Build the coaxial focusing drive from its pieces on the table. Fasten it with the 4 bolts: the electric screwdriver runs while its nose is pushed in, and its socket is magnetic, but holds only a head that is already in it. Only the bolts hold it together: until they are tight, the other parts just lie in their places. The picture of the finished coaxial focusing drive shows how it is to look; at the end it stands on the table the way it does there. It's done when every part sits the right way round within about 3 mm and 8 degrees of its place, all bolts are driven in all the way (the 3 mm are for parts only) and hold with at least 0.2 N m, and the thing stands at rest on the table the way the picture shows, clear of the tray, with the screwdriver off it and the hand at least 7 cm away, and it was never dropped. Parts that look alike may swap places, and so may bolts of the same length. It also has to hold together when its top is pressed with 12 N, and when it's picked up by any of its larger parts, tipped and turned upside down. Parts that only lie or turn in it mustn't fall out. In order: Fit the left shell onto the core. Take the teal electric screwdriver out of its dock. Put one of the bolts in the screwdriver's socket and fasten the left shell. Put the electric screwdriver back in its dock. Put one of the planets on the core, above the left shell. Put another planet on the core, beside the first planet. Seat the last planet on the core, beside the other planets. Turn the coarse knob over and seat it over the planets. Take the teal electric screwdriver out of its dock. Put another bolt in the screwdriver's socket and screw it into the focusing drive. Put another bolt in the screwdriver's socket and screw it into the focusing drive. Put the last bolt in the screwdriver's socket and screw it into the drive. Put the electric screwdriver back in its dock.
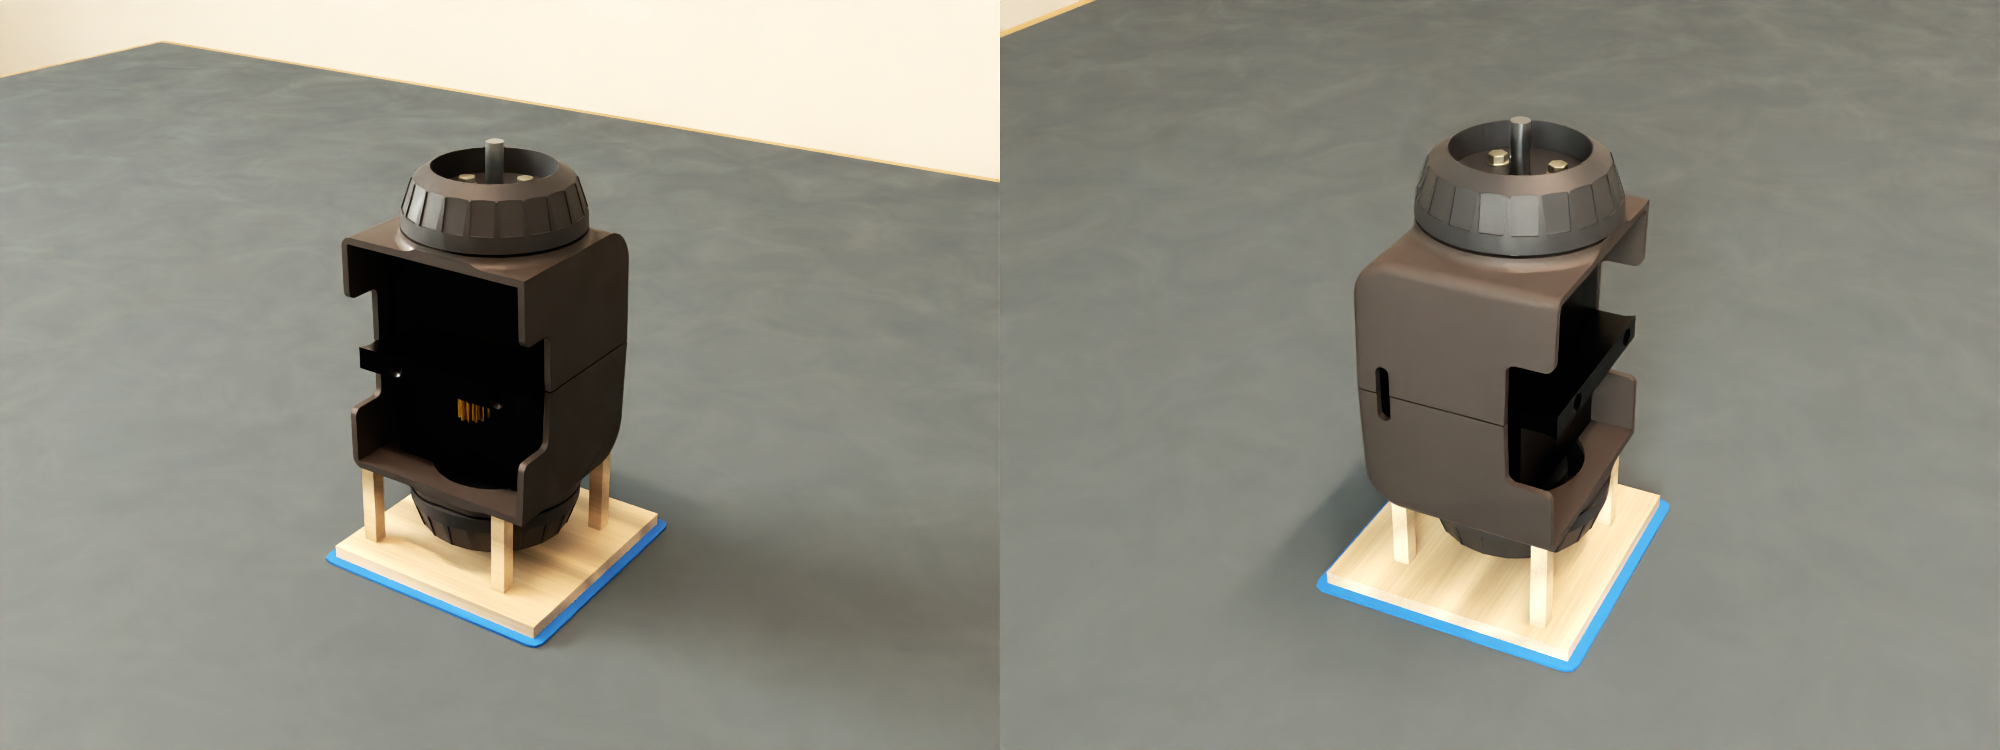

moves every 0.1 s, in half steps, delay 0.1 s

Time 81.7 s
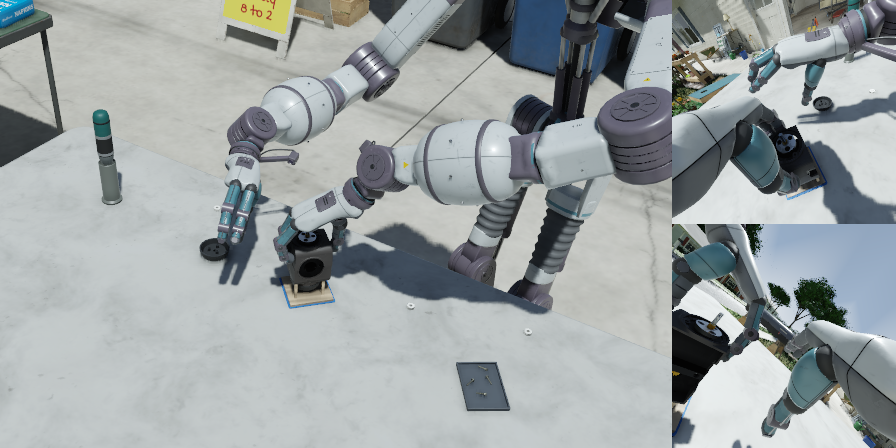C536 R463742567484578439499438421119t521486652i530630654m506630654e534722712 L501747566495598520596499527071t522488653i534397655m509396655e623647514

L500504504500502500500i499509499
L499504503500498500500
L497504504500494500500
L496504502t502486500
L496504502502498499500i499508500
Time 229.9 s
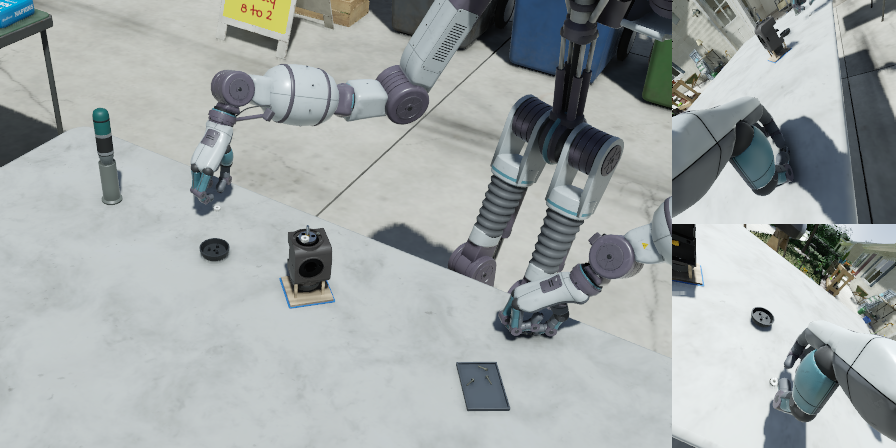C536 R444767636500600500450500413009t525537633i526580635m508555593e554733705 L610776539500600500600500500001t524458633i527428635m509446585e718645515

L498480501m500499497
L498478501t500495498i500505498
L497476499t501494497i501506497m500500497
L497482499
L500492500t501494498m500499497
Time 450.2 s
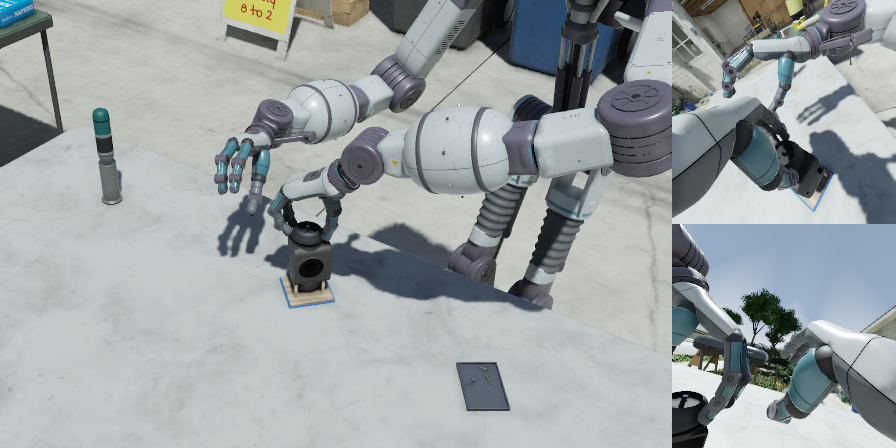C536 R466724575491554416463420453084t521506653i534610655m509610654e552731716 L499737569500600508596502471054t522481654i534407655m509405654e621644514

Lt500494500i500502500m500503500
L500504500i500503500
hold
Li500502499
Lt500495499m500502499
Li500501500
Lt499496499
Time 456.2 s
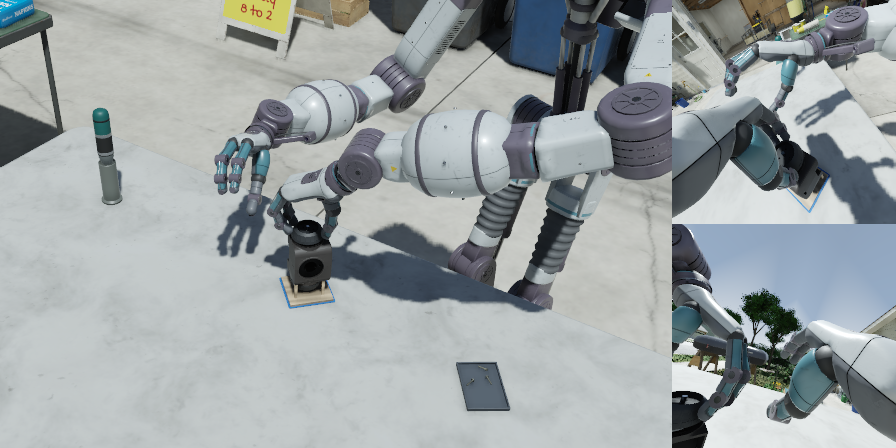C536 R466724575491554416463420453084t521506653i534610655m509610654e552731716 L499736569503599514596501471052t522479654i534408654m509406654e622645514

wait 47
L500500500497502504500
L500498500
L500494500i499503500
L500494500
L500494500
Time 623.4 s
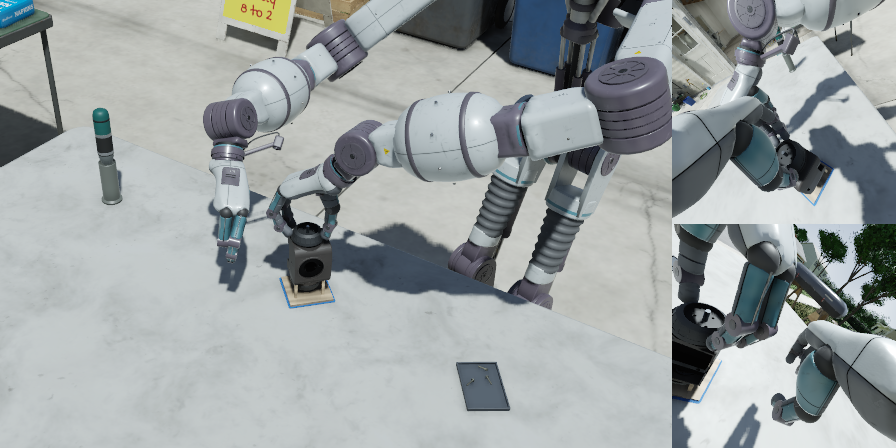C536 R462747563494598481505481402039t522517645i522599647m508555593e512702698 L498737568505600504596496471053t522480653i534406655m509406655e616635516

L501500502500498500500
L500500504500506500500
L499502503t500499500
L497502499500498500500
L499502498
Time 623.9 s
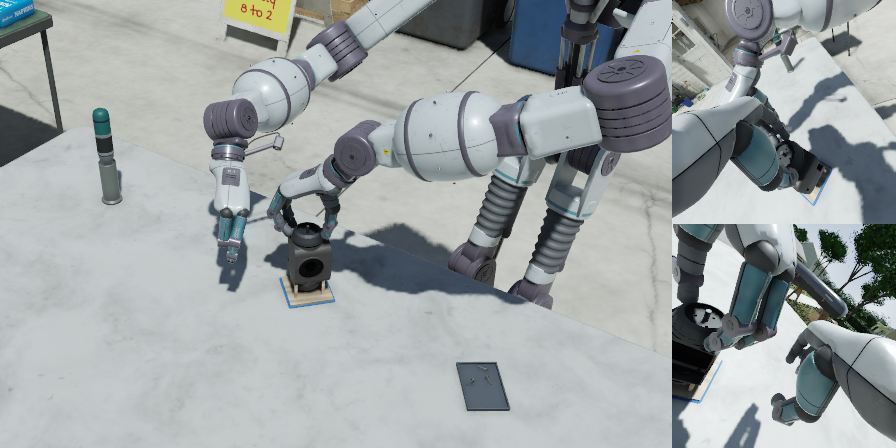C536 R462747563494598481505481402039t522517645i522599647m508555593e512702698 L498737569506600504595496471053t522479653i534405655m509406655e615635516

hold
hold
Lt500498500
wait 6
Lt499498500
hold
Lm500500499
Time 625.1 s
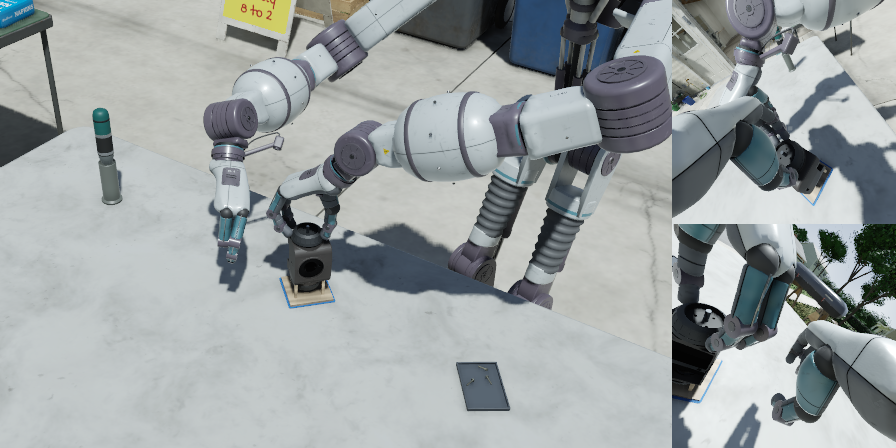C536 R462747563494598481505481402039t522517645i522599647m508555593e512702698 L498737569506600504596496472053t522478653i534405655m509405655e615635516

hold
L499502498
Lt500498500
Lm500500501
L500500500t500497500i500501500
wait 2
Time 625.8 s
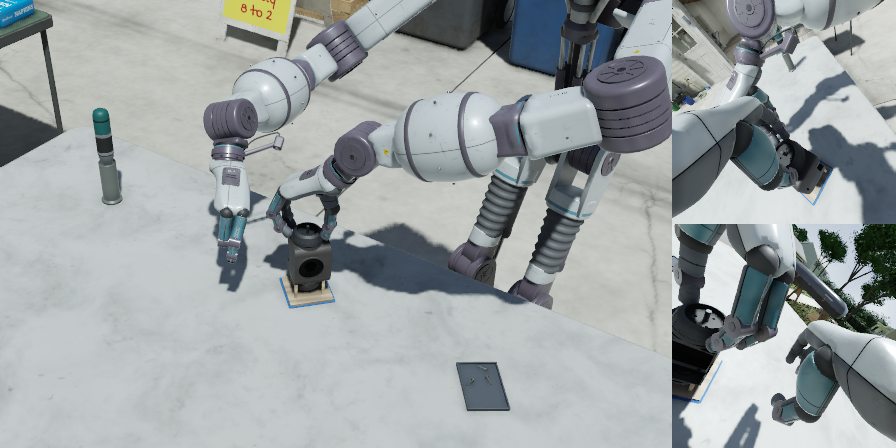C536 R462747563494598481505481402039t522517645i522599647m508555593e512702698 L498737568506600504596496472053t522478653i534405655m509405655e615635516

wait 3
Lt500498499
Lm500501499
hold
hold
Lt500498500i499502500
Lm500501500
hold
hold
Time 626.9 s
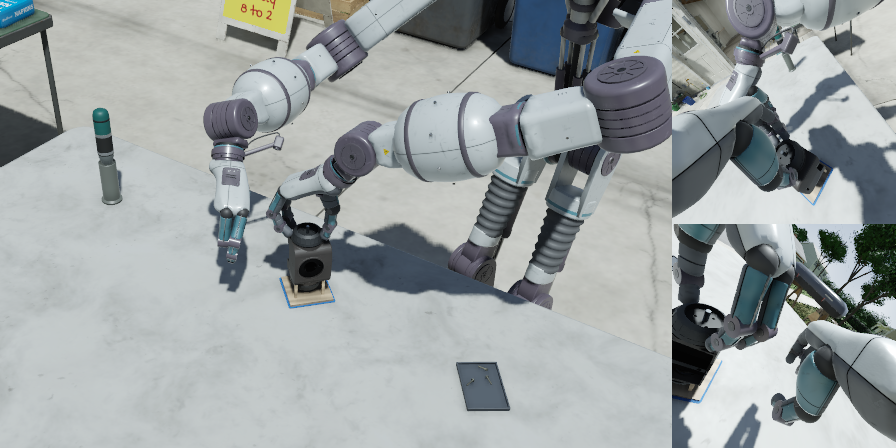C536 R462747563494598481505481402039t522517645i522599647m508555593e512702698 L498737568505600504596496472052t522478653i533406655m509406654e615635516

hold
hold
hold
Li501501500m500500501
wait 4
Li499501499
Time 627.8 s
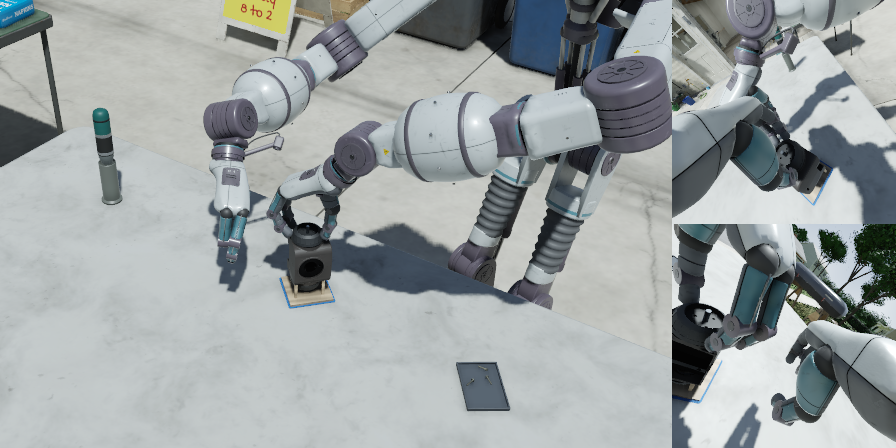C536 R462747563494598481505481402039t522517645i522599647m508555593e512702698 L498737568505600504596496472052t522478653i534406655m509405655e615635516

hold
Lm501501499
Lt501497501
Li500501500
Lm500501500
Lt500498500m499500500
Lt500500499i500500501
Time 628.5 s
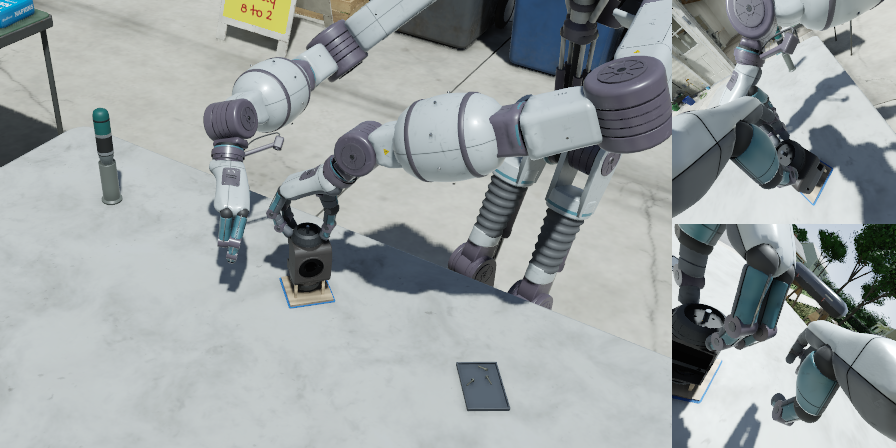C536 R462747563494598481505481402039t522517645i522599647m508555593e512702698 L498737568506600504596496472050t522477654i534406654m510406655e615635516

hold
hold
Lt499500500
hold
Lt499500500
Lt500501500
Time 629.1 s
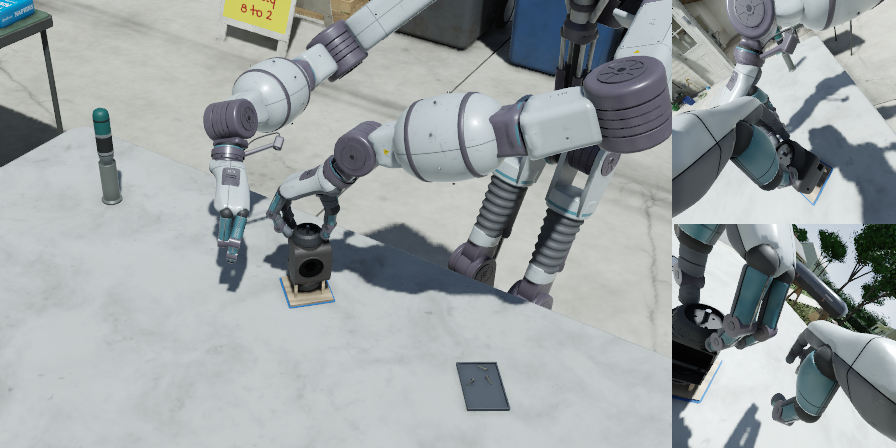C536 R462747563494598481505481402039t522517645i522599647m508555593e512702698 L498737568505600504596496472051t521477653i534406655m509406655e615635516

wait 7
L498500501498496501500
L500502500498500501500
L503502501500508500500e498494501
L502502499500510500500
L500500500500504500500
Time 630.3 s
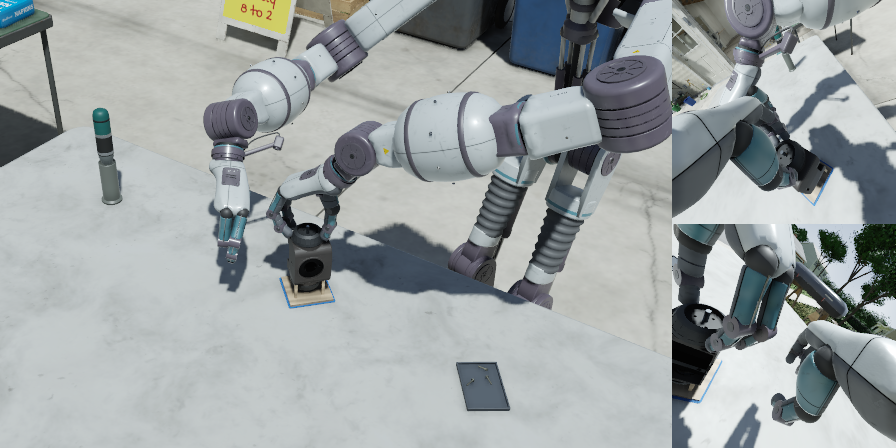C536 R462747563494598481505481402039t522517645i522599647m508555593e512702698 L499738568505600503596496471052t521479653i534406655m509406655e615635516

L500502500500498500500
hold
hold
Lt500499500
hold
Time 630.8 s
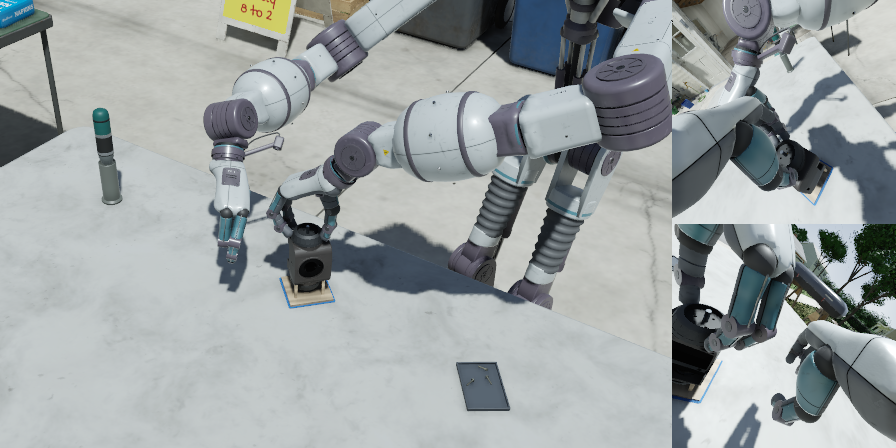C536 R462747563494598481505481402039t522517645i522599647m508555593e512702698 L498738568505600503595496470052t522478653i534406655m509406655e615634516

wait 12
Lt501499500m501500501
hold
Li500500499
Lt500498500
hold
Lm499501499
hold
hold
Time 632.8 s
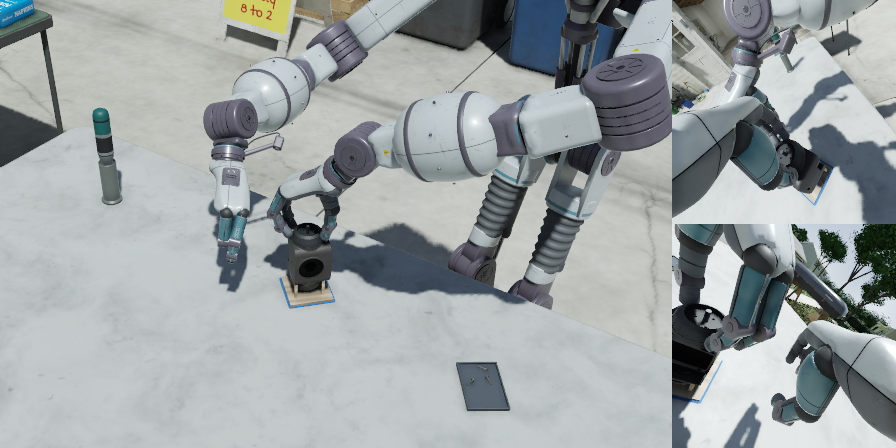C536 R462747563494598481505481402039t522517645i522599647m508555593e512702698 L498738568505600503595496470052t522478653i534406654m509405655e615634516

Lt500499500
hold
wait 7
Lt499499499
hold
hold
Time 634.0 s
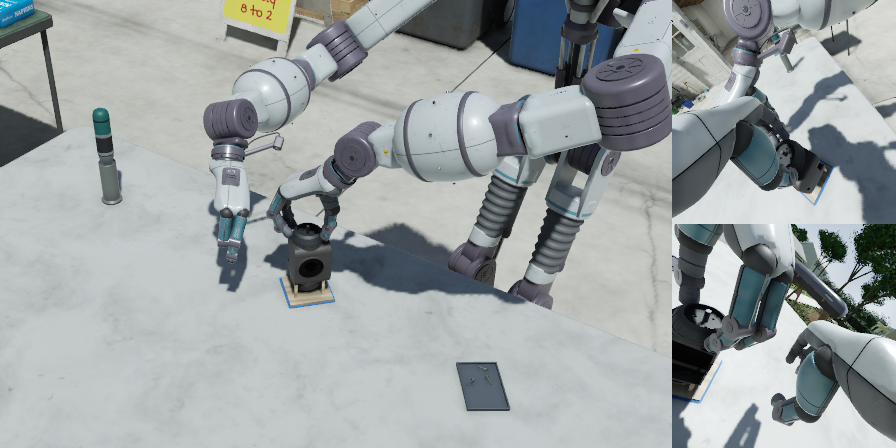C536 R462747563494598481505481402039t522517645i522599647m508555593e512702698 L498738568505600503595496470052t522478653i534406654m509406655e615634516

hold
hold
Lt500500501
Lm501500500
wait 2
Lt501500500
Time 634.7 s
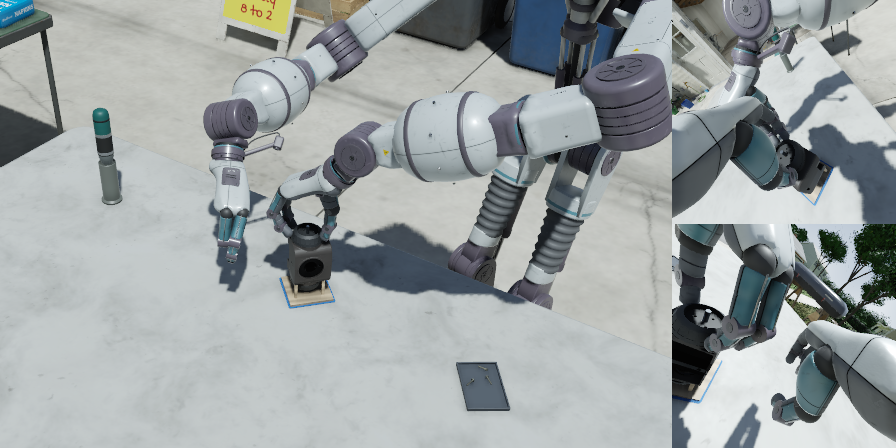C536 R462747563494598481505481402039t522517645i522599647m508555593e512702698 L498738568505600503595496470052t521478653i534406654m509406655e615634516

hold
Lm499501500
hold
hold
hold
hold
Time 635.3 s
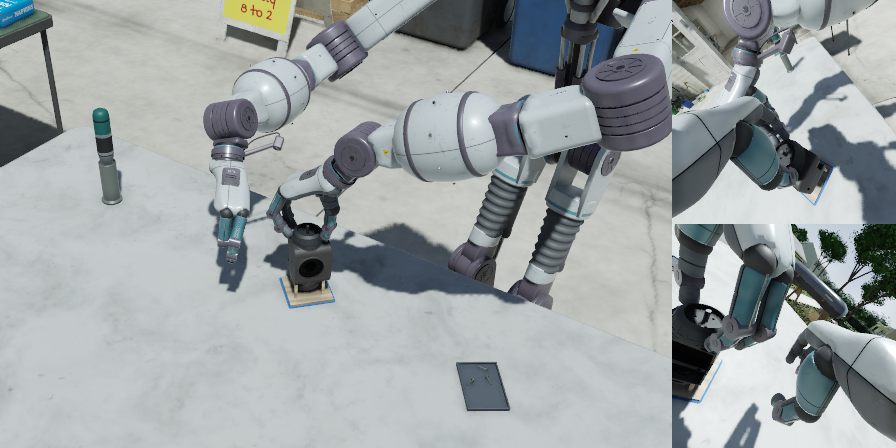C536 R462747563494598481505481402039t522517645i522599647m508555593e512702698 L498738568505600503595496470052t522478653i534406654m509406655e615634516

hold
hold
hold
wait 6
Lt500503500i500497501m501497501
Lt500506499i500494500m501493500
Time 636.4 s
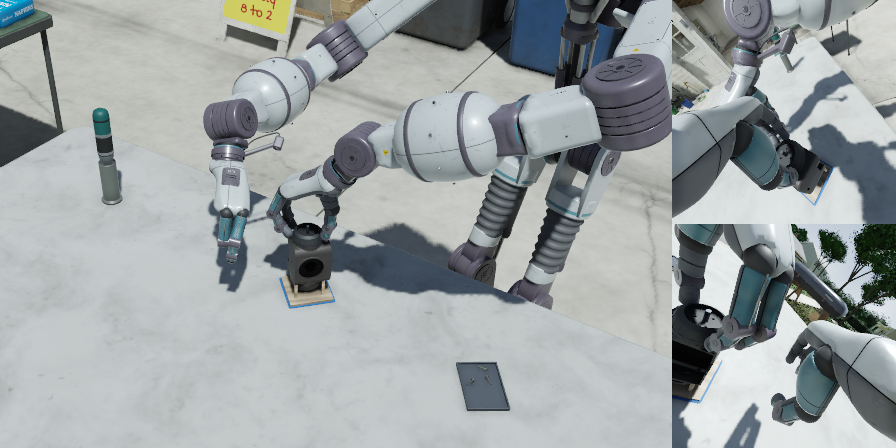C536 R462747563494598481505481402039t522517645i522599647m508555593e512702698 L498738568505600503595496470052t522478653i534406654m509406655e615634516

Lt500509500i500491500m501489500
Lt500509500i500492500m500491499
Lm499496499
hold
Lt500501500
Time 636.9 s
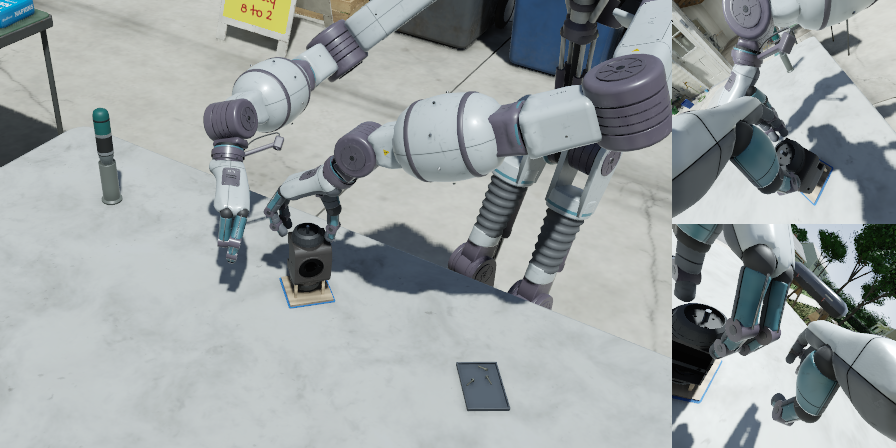C536 R462747563494598481505481402039t522517645i522599647m508555593e512702698 L498738568505600503595496470073t522489653i534396655m509395654e615634516

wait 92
Rt501495503i501506504m500500508
Rt501486508i504517508m499507531
Rt497478508i509525507m499538554
Rt495479504i506522502m502567550
Rt501486500i503504501m506563528
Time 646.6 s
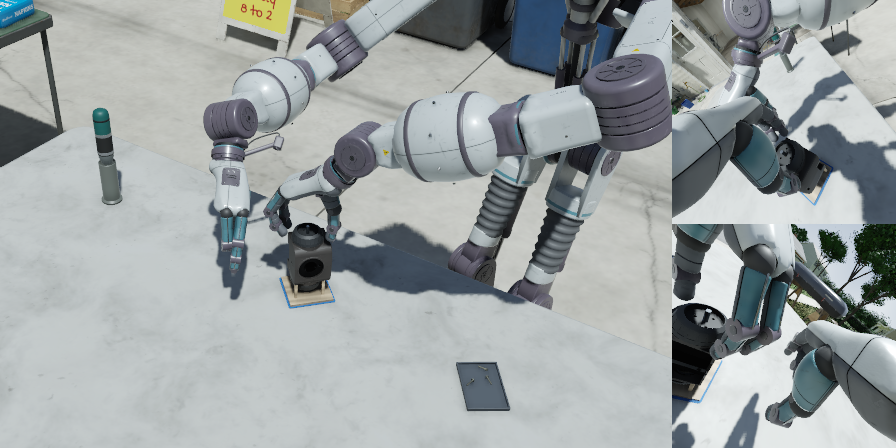C536 R462747563494598481505481402081t521498653i530626654m509573639e512702698 L498738568505600503595496470074t522490653i534395655m509395654e615634516

Rt502492498i504502499m500534505
Rm499517500
Ri502503499m498509500
hold
Rt500499500
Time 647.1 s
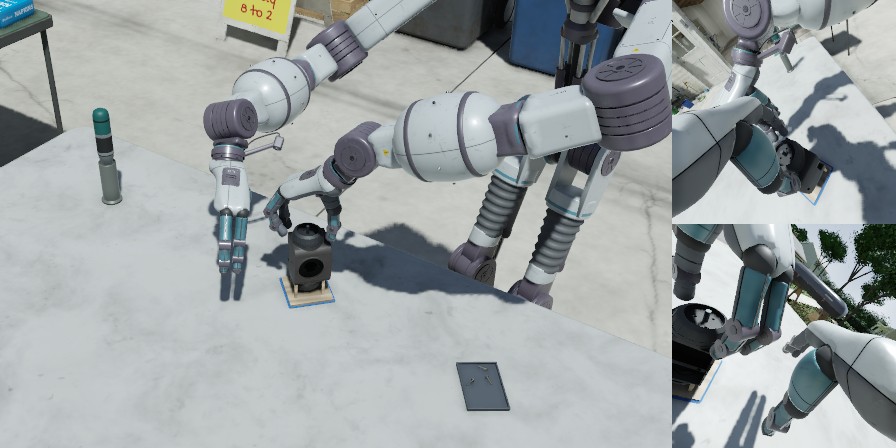C536 R462747563494598481505481402119t521487652i534626655m509630655e512702698 L498738568505600503595496470074t522490653i534395655m509395654e615634516

hold
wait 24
R498500501 Lt500501500i500498500m500499500
R488500512501504506500 L500480500t500504500i500495500m500495500
R475500527503508516500 L501456497t500508500i500492500m500492500
R464498546507510525500 L517444485500496500500t500510500i500490500m500490500e528462485
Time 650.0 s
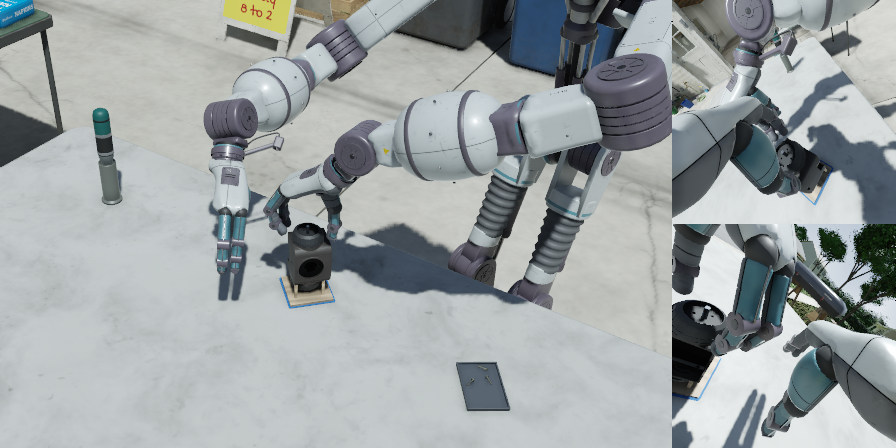C536 R460747564491598481504482402119t521486652i534628654m509630655e512702699 L498735568505600503595496470080t522492653i534392655m509392654e615634516

R454496557509512533500 L545452473500490500500t500509500i500492500m500491500
R451494565511514537500 L567472455500484500500
R450494568511514537500 L578492446500482500500e583488466
R446492565511514537500 L583502441500482500500
R444494564509514538500 L583500441498482501500
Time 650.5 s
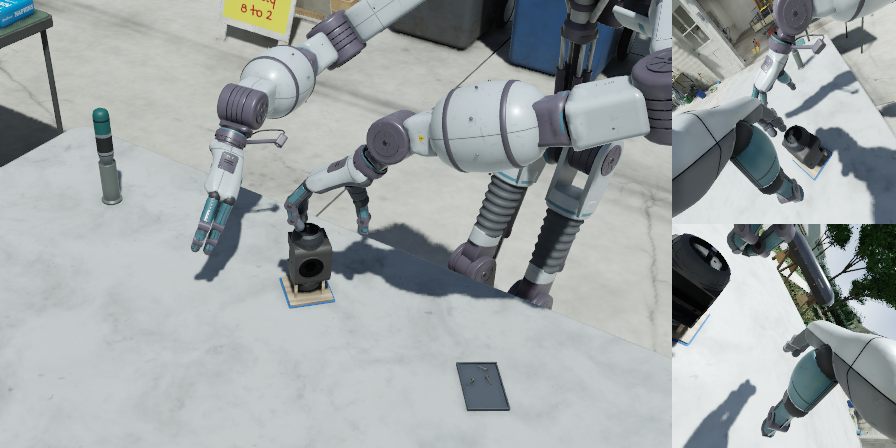C536 R447745580461592492497490401119t521486652i534628654m509630655e512701712 L512727559504600503598497481100t521503653i534382655m509382654e629627509

R444496564509516538500 L584500443498482501500e596498475
R445494566511516539500 L585500445498482501500
R446496565511516539500 L584498443499482498500
R450500563511514539500 L585496441499482498500
R449502561511514537500 L584498439500482500500e599496494
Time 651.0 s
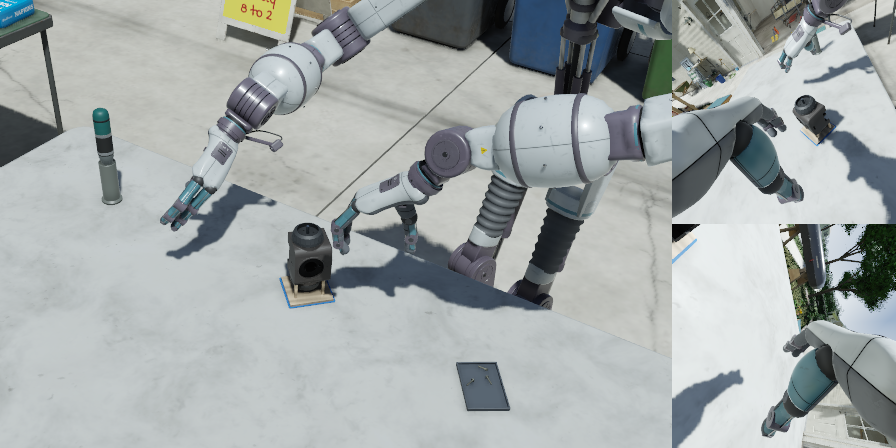C536 R432743597434575506486496401119t521486652i534628654m509630655e515703722 L533727544502600502600498497100t521503653i534382655m509381654e654628503

R447498562511516539500 L584500439498482501500
R443496562511516539500 L582500440498482501500
R443500562511516539500 L583506441499482498500
R441500563511516539500 L582510444499482498500e587500508
R445500561510516540500 L578512444498480501500
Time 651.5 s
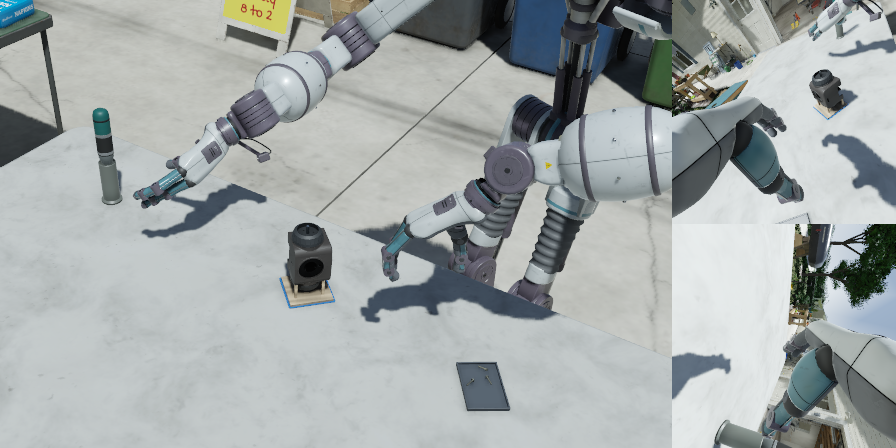C536 R417741613416550521475498403119t521486652i534628654m509630655e521708727 L554727529501600502599498513100t521503653i534382655m509381654e680628503

R443502562510516540500e530526497 L572526446498482501500
R443506562511516539500 L568542446497484499500
R438504562511516539500 L560556450499486498500
R438506562511516539500 L558562453500486500500
R436504561510514535500 L558568455498486501500
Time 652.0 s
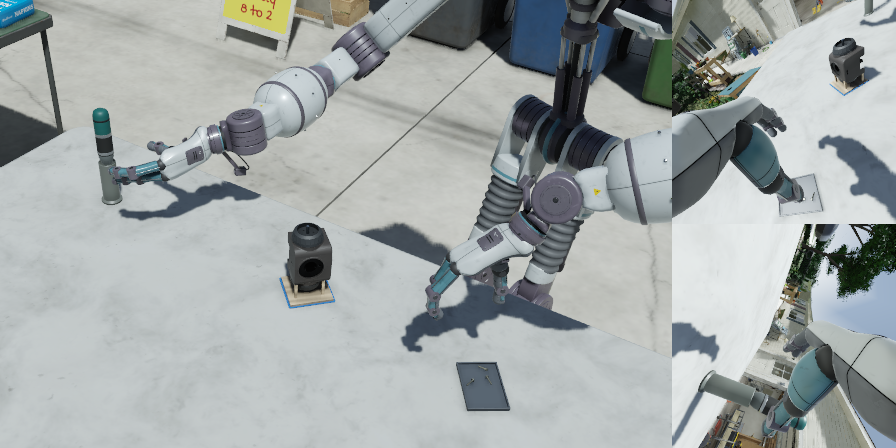C536 R402740629409518536463496407119t521486652i534628654m509630655e528715725 L572737516501600501596499527100t521503653i534382655m509381654e698631506

R436502556509510529500 L561568452498486501500e536518512
R434502548507508519500 L556560459498488501500
R436504539 L541544470498492501500
R445502528 L521526484
R458502524 L508510494
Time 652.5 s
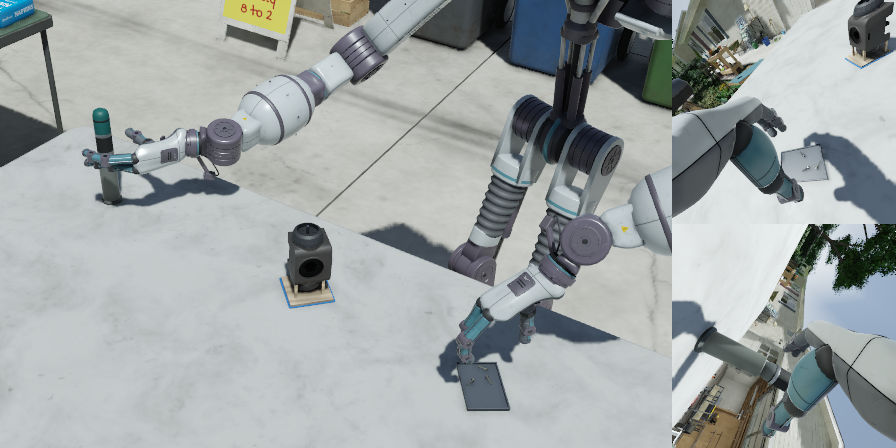C536 R386739642410500543457494410119t521486652i534628654m509630655e527715720 L585751506500600500593500537100t521503653i534382655m509381654e706636509

R478502515
R490500507
hold
hold
hold
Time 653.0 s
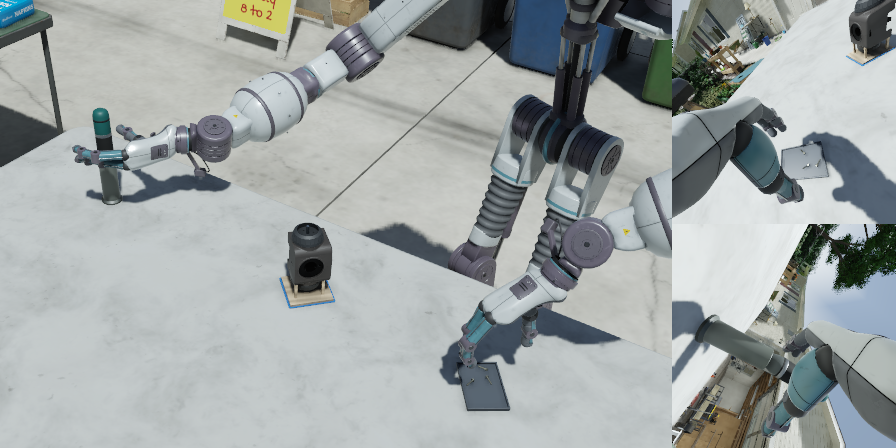C536 R381739644410500543457494410119t521486652i534628654m509630655e524713720 L585751505500600500593500537100t521503653i534382655m509381654e707636509

hold
hold
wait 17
Lt500501500i498498500m500507499
Lt500504500i494494500m498532491
Lt500508499i492491499m498557465
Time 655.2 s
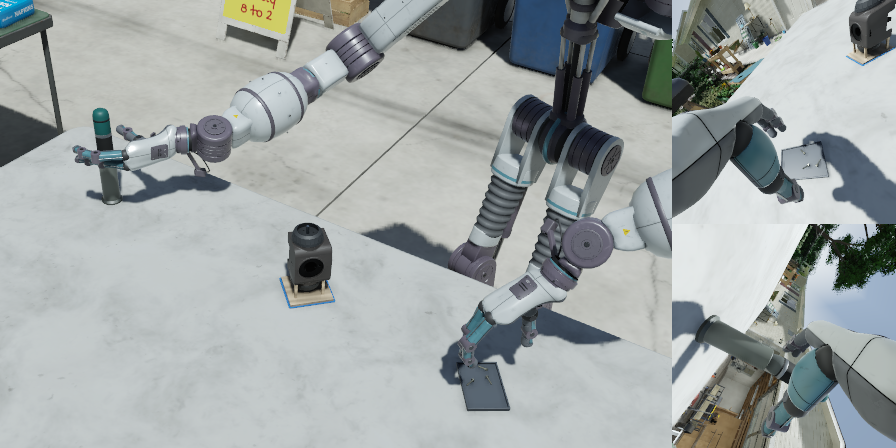C536 R381740644410500543457494410119t521486652i534628654m509630655e524713720 L585751505500600500593500537099t521503653i533381655m509387653e707636509

Lt500509498i492492498m500552446
Lt500507499i493495498m500528452
Li497497499m500507477
Li498499500m501501492
hold
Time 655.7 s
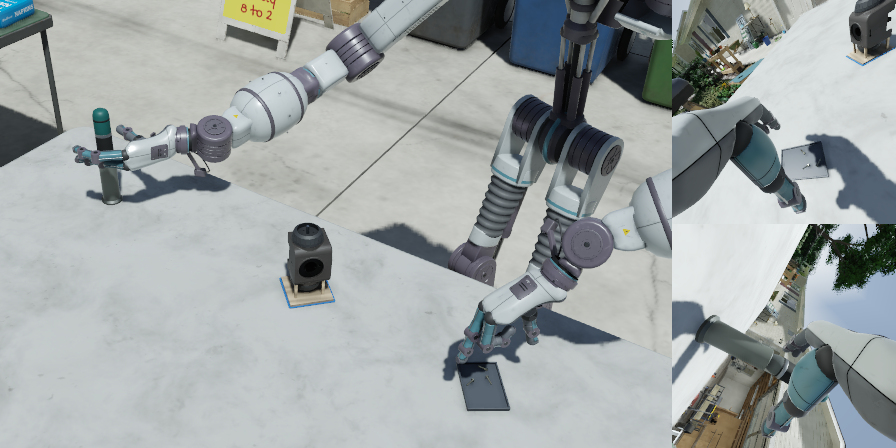C536 R381740644410500543457494410119t521486652i534628654m509630655e524713720 L585751505500600500593500537086t521514652i522370653m507446595e707636509

hold
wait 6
R493500503 L500516500t500492502i500509502
R475498514 L500552500t500488502i500513502
R461498520 L501578502t500486501i500514501
R454498524 L501578502t500488500i500511500e472536497
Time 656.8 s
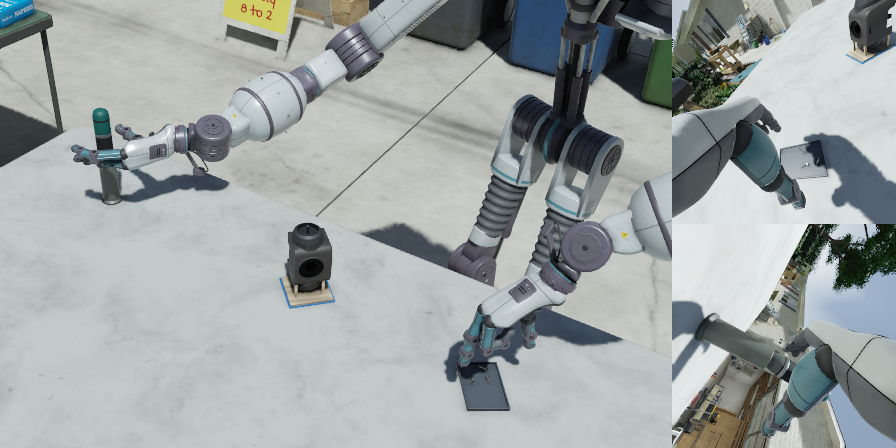C536 R380739645410500543457494410119t521486652i534628654m509630655e524712719 L585755505500600500593500537074t521507653i522379655m508446593e705638509

R453498522 L500554500500498500500t500491500i500510500
R454498524 L500526500t500491500i500510497
R464500521 Lt500491498i500511491
R479500512 Lt500490492i501510486
Lt502490486i503509484
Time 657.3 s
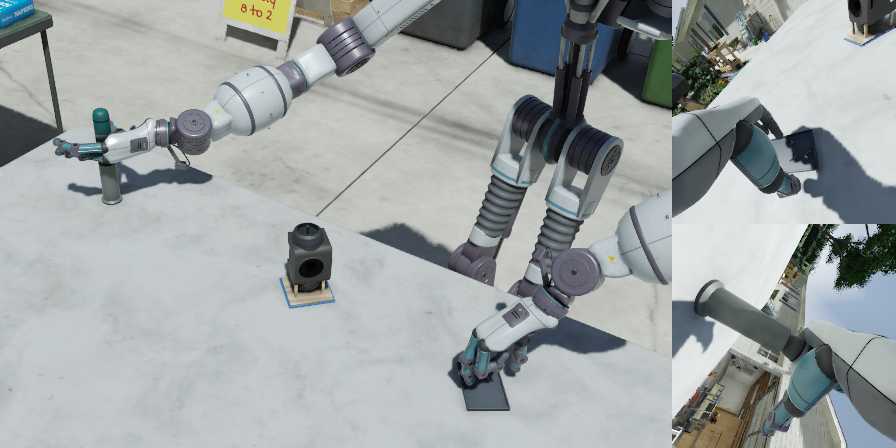C536 R368739651410500543457494410119t521486652i534628654m509630655e518707716 L585767506501600500593499537047t522490653i522399651m508446593e701644508

Lt502491483i502508490
Lt502493487i502509495
Lt500493493i501510499
Lt500491498i501510500
Lt500491499i501510500
